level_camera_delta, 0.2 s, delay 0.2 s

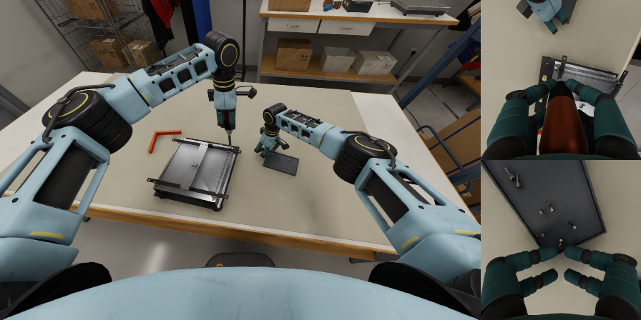R 124 598 457, 0 100 0, -74 0 -67, 8, tips 19 -12 109, 19 12 109, -19 12 109, -19 -12 109. L -43 383 418, 1 100 -2, 0 -2 -100, 11, tips 19 14 130, 19 -13 130, -19 -5 129, -19 5 129. Base. Head 0 55. Camera 611, 0 82 57, 100 0 0

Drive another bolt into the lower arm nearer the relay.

R500500500500500500501t500500499i500501499m500500500r500500500 L504508499500500500489t497483492i510526486m510530477r501466471 B500500500
